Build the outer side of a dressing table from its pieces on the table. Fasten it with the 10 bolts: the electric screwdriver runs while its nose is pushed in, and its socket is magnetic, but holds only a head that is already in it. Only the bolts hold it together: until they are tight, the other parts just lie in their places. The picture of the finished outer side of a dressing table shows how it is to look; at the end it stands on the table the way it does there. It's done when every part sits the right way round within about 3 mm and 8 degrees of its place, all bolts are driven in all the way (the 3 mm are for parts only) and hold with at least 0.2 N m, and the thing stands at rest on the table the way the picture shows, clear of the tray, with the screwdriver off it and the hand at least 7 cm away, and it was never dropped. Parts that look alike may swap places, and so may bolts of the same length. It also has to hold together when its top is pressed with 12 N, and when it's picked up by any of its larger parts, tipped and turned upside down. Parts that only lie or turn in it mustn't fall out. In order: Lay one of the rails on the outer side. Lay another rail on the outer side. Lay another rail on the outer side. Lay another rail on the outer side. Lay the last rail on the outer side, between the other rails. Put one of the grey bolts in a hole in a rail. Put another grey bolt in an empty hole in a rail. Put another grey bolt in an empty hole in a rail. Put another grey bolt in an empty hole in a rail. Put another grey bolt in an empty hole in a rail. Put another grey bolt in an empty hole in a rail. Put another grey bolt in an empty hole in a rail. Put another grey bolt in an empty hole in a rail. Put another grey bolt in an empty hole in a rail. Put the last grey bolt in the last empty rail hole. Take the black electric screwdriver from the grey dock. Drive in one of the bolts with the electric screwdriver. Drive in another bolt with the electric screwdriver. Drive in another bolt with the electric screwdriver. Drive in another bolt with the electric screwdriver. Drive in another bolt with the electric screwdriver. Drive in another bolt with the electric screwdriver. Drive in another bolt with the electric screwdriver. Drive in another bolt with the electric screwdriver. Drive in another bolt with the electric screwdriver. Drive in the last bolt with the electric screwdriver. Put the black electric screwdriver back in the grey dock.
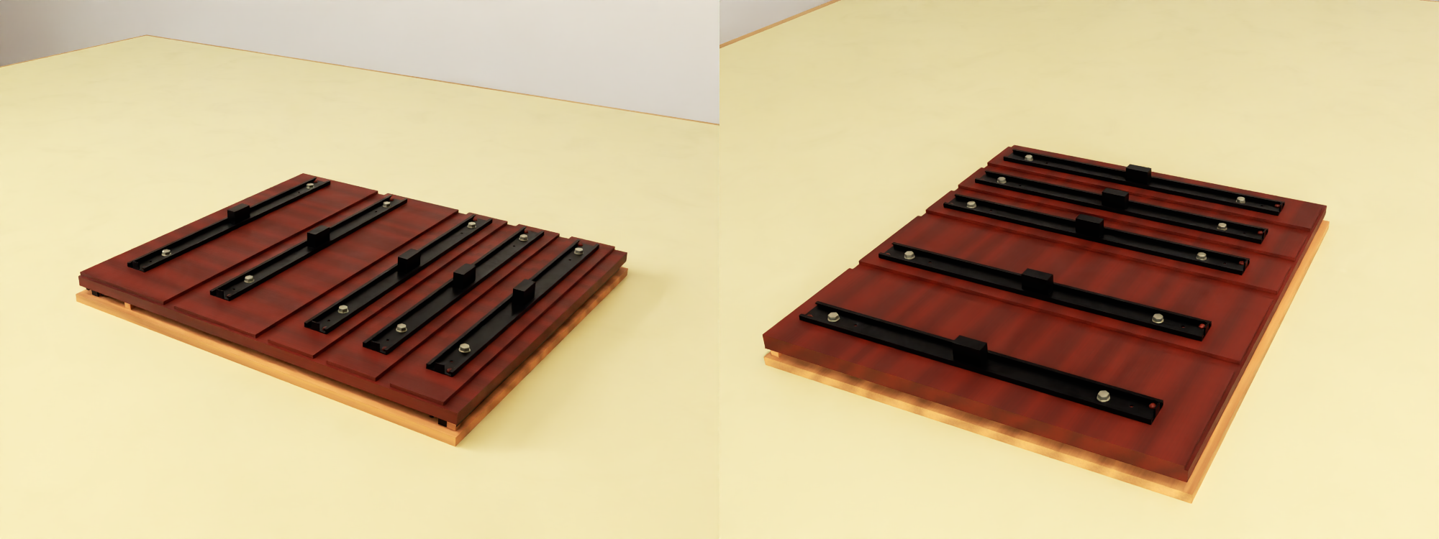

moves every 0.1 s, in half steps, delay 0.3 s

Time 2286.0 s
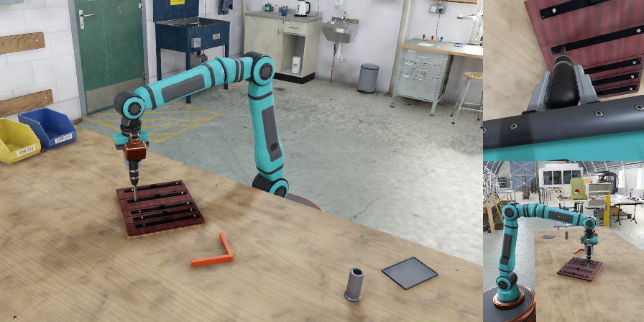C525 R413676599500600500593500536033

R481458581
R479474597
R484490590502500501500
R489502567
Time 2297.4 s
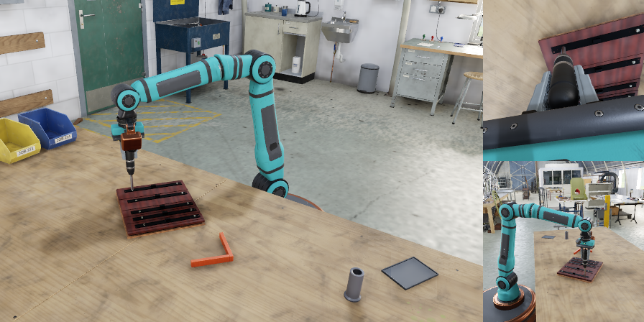C525 R406675618501600500593499536033

hold
hold
hold
hold
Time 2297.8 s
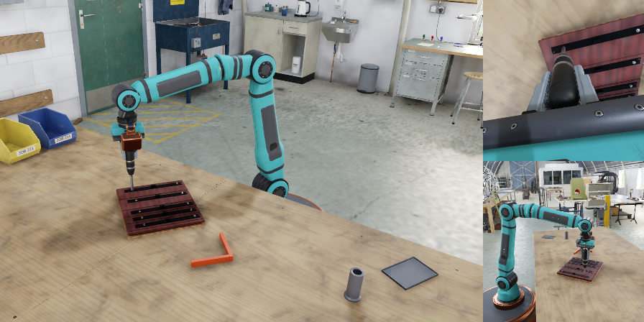C525 R406675618500600500593500536033

hold
hold
hold
hold
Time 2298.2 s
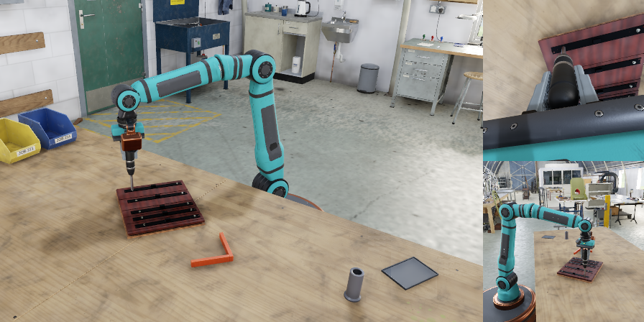C525 R406676618500600500593499536033

hold
hold
hold
hold
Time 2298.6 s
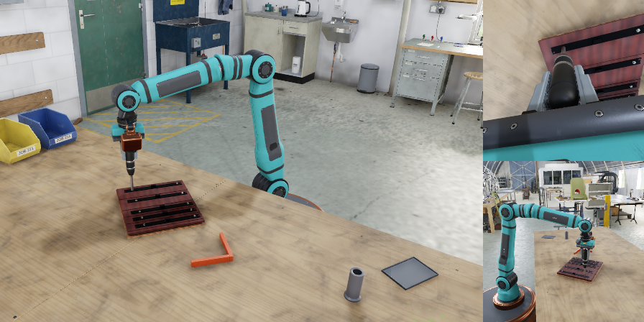C525 R406676618500600500593499536033

hold
hold
hold
hold
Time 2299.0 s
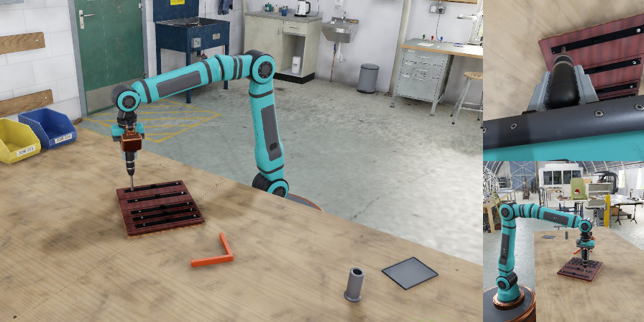C525 R406676618500600500593499536033

hold
hold
hold
hold
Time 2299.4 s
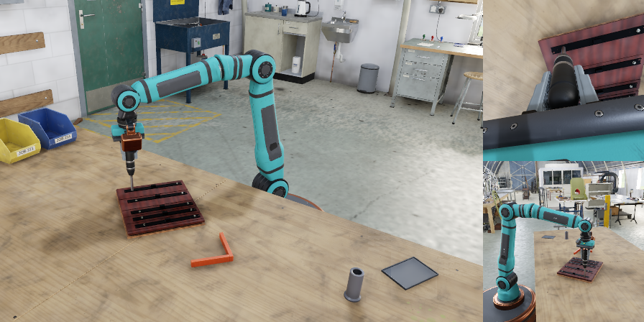C525 R406676618500600500593499536033

hold
hold
hold
hold
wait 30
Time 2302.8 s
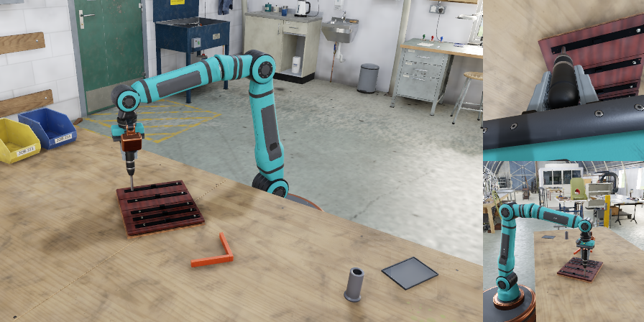C525 R406676618500600500593499536033

hold
hold
hold
hold
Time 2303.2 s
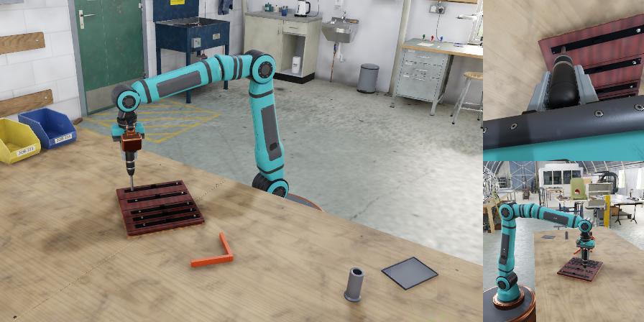C525 R406676618500600500593499536033

hold
hold
hold
hold
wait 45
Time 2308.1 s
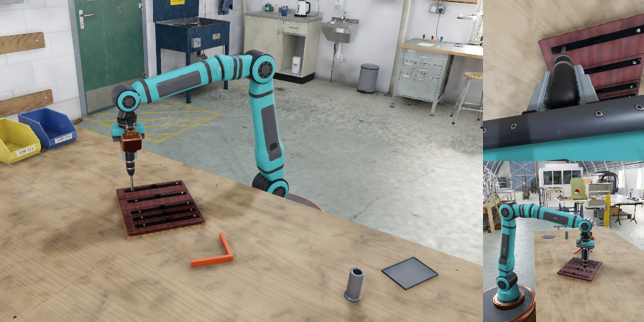C525 R406676618500600500593499536033

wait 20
R502500501
R504482501
R515464506
R545458517
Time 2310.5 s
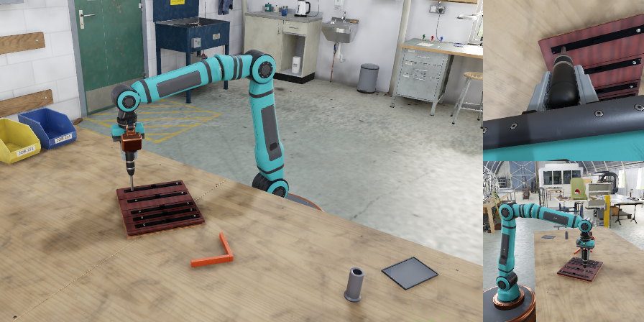C525 R406676618500600500593500536033

R578458531
R606472541
R617484548
R619490547
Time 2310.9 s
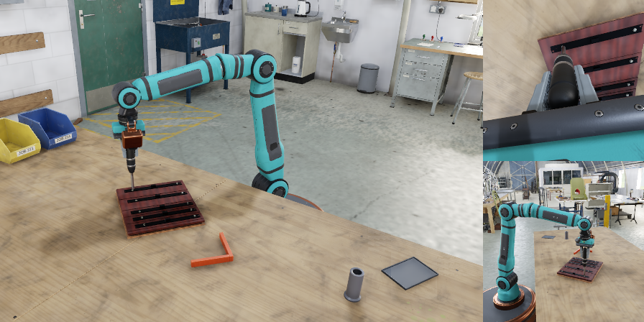C525 R408672619500600500593500536033

R616492543
R606494537
R588500532
R565504525
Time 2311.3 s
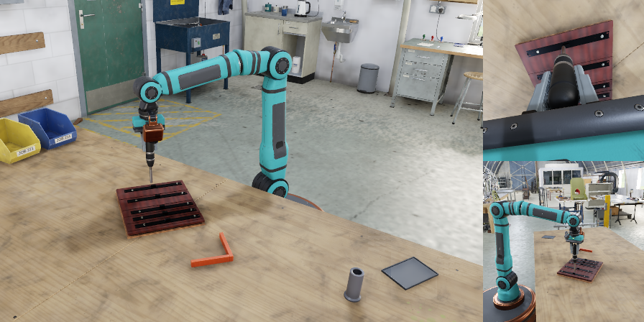C525 R426669626500600500593500536033

R542510519
R523512511
R510510506
R505508504
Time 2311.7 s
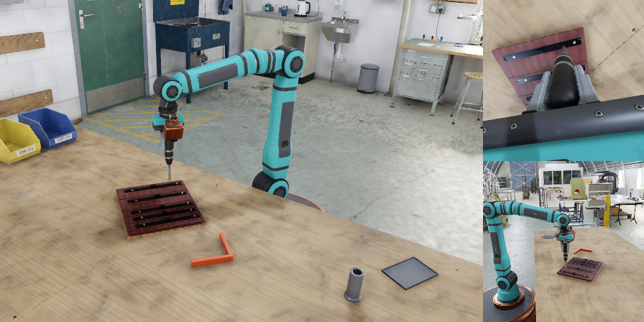C525 R442669632500600500593500536033

hold
R501500503
hold
hold
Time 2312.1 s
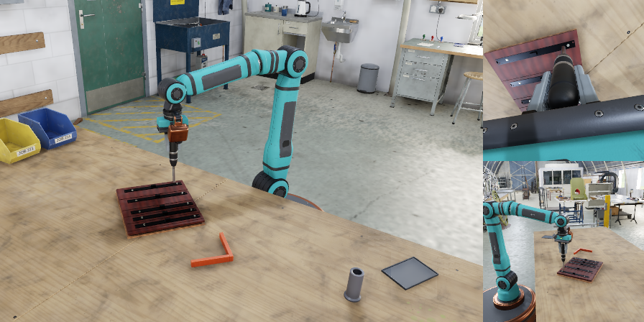C525 R444672633500600500593500536033

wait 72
R504496501
R509496504
R517496507
R519498507
R517500507
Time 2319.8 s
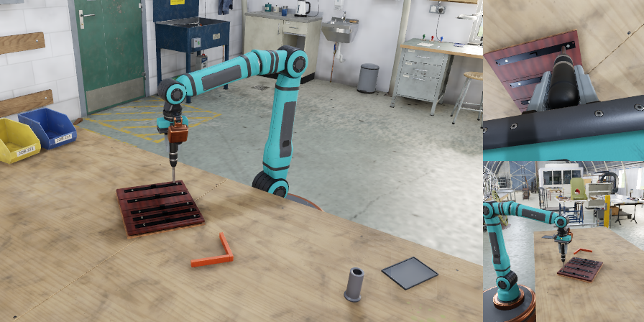C525 R444673633500600500593500536033

hold
R508500501
R506500502
R504500501
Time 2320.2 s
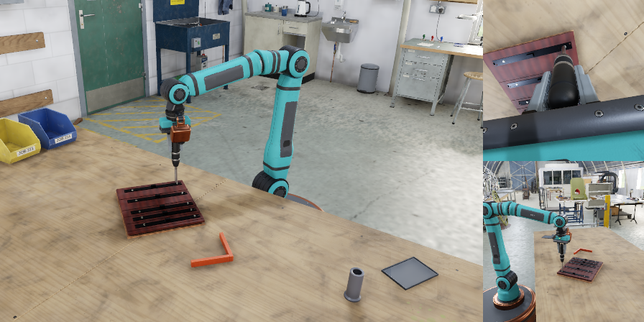C525 R447673634500600500593500536033

R501500503
hold
R502502501
R502504501
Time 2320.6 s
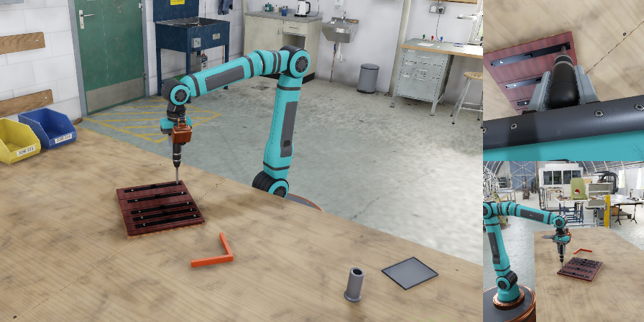C525 R447674634500600500593500536033

R502506501
R502506501
hold
hold
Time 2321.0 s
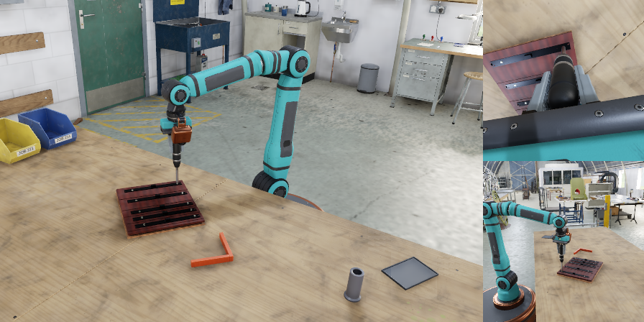C525 R447674634500600500593500536033

R502506501
R502508501
R502512501
R499512502
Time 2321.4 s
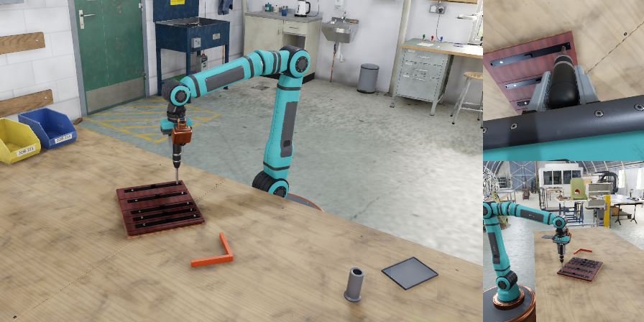C525 R447674634500600499593501536033

R503514503
hold
hold
hold
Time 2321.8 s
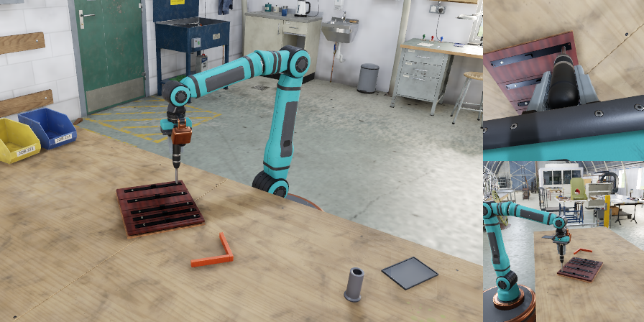C525 R447675634499600499593501536033

hold
R503514499
hold
hold
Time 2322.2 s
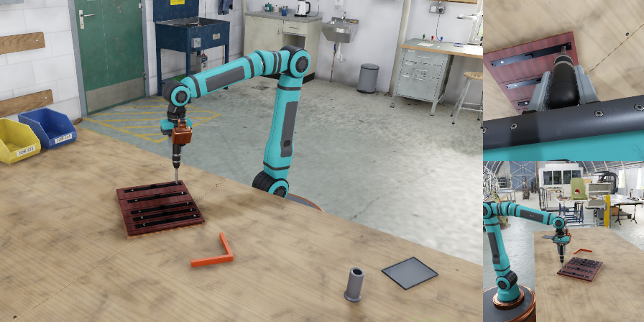C525 R447675635499600500593501536033

hold
R503514499
hold
hold
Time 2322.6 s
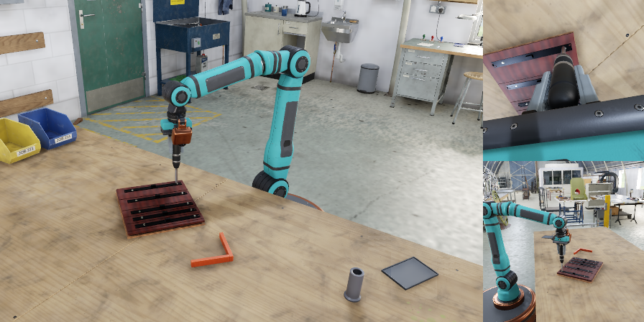C525 R447675635498600500593502536032

hold
hold
hold
hold
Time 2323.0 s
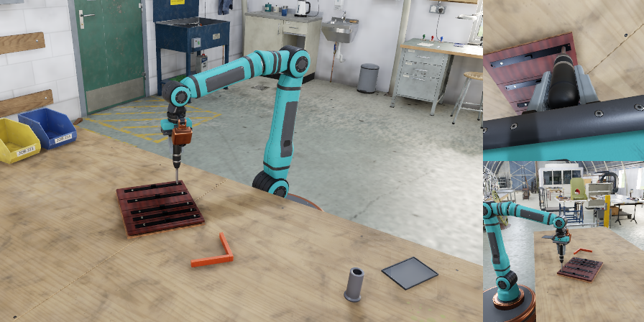C525 R448675635500600501593500536033

hold
hold
hold
hold
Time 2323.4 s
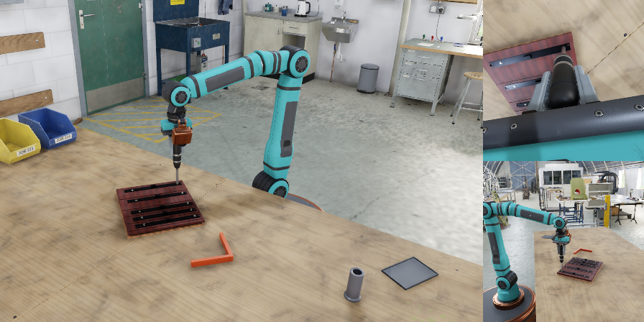C525 R448675634500600500593500536033

hold
hold
hold
hold
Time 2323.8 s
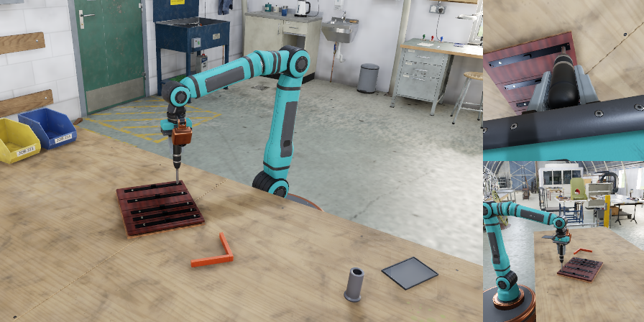C525 R448675634500600499593500536033

hold
hold
hold
hold
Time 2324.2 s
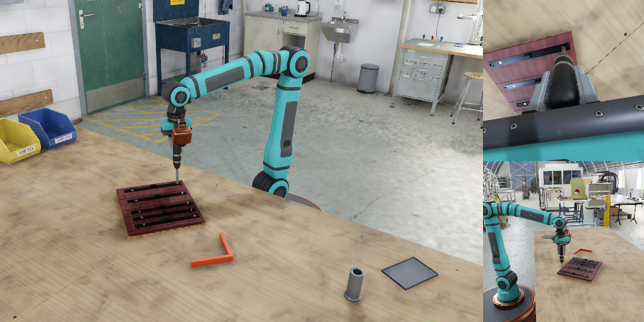C525 R447675634500600499593500536033

hold
hold
hold
hold
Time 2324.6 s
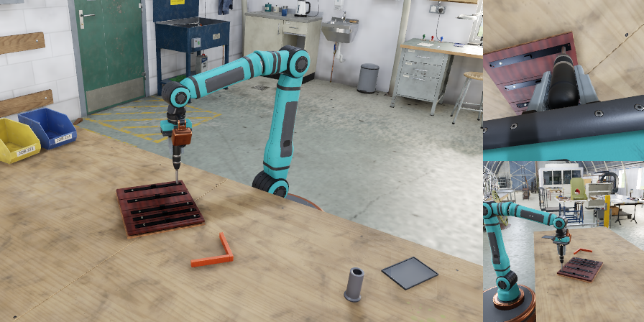C525 R447676634500600500593500536033

hold
hold
hold
hold
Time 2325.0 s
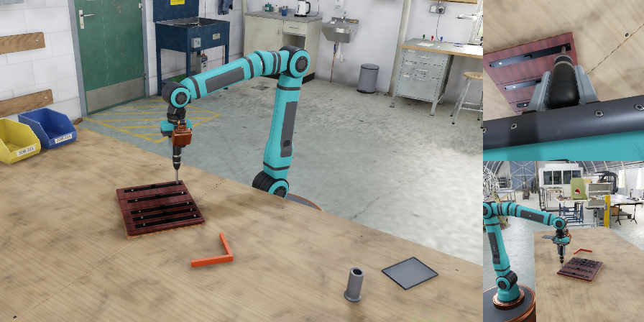C525 R447676634500600500593500536033

hold
hold
hold
hold
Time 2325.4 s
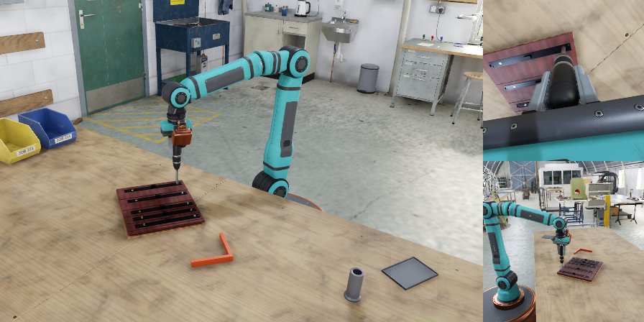C525 R447676634500600500593500536033

hold
hold
hold
hold
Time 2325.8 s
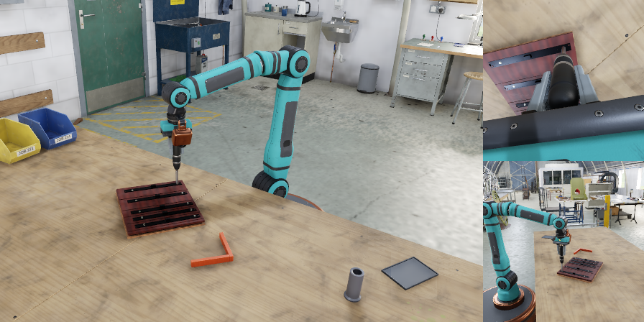C525 R447676634500600500593500537032

hold
hold
hold
hold
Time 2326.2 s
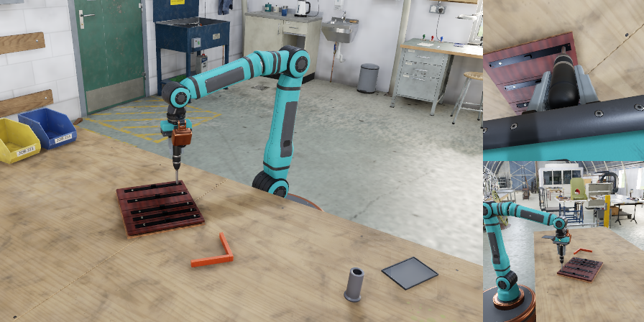C525 R447676634500600500593500536032

hold
hold
hold
hold
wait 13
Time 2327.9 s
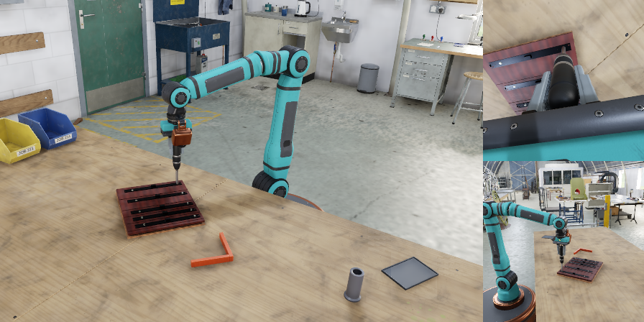C525 R447676634500600500593500536032

hold
hold
hold
hold
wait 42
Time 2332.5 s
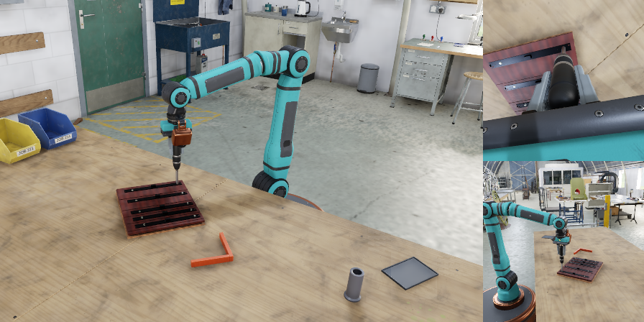C525 R447676634500600500593500536032

hold
hold
hold
hold
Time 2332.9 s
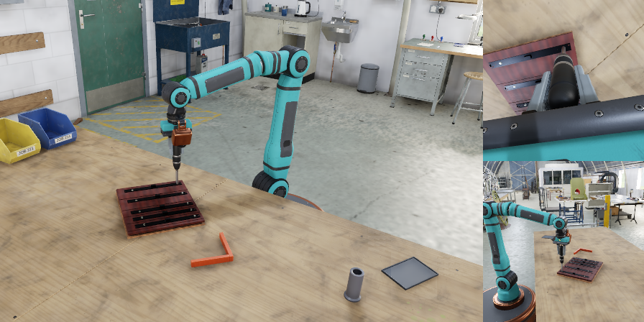C525 R447676634500600500593500536032

hold
hold
hold
hold
hold
hold
hold
R502506501
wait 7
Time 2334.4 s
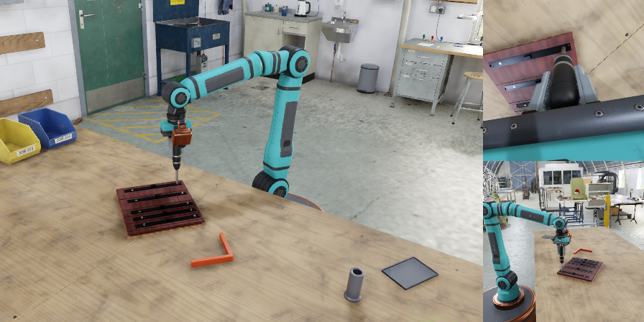C525 R447676634500600500593500536032

hold
hold
hold
hold
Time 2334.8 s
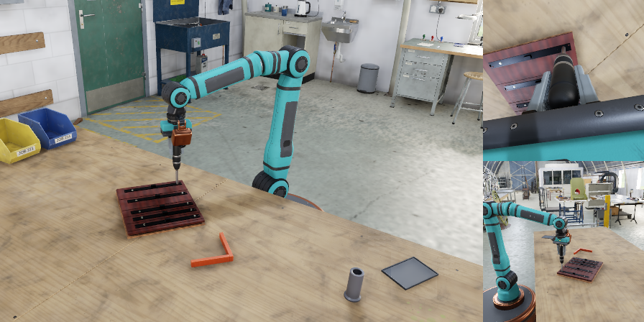C525 R447676634500600500593500536032

hold
hold
hold
hold
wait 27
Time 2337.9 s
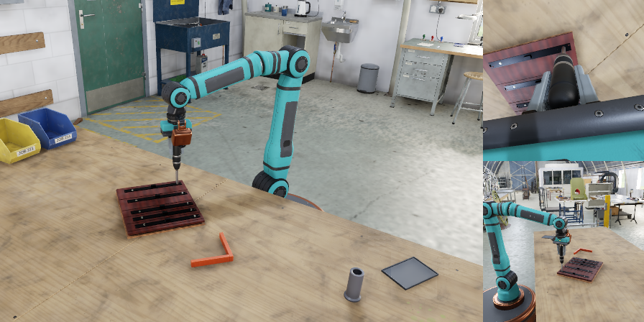C525 R447676634500600500593500536032

hold
hold
hold
hold
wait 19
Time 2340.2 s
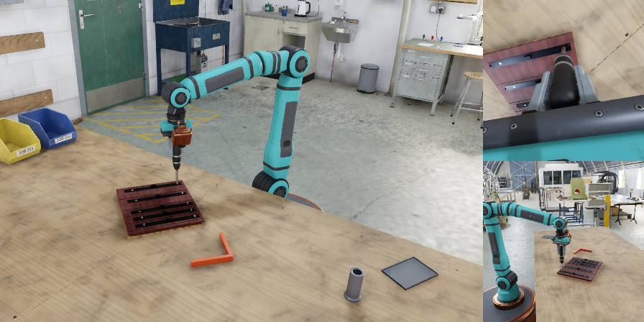C525 R447676634500600500593500536032

hold
hold
hold
hold
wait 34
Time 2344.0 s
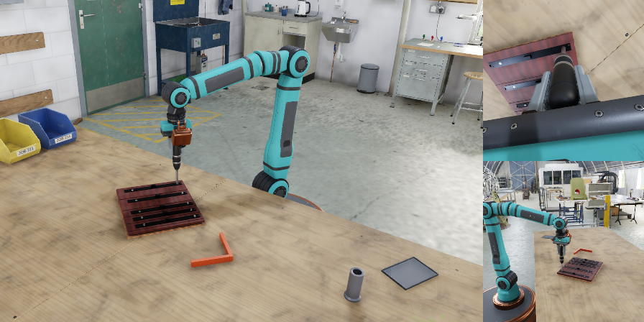C525 R447676634500600500593500536032

hold
hold
hold
hold
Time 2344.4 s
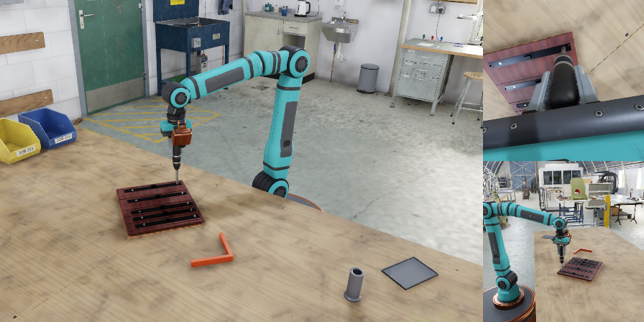C525 R447676634500600500593500536032

hold
hold
hold
hold
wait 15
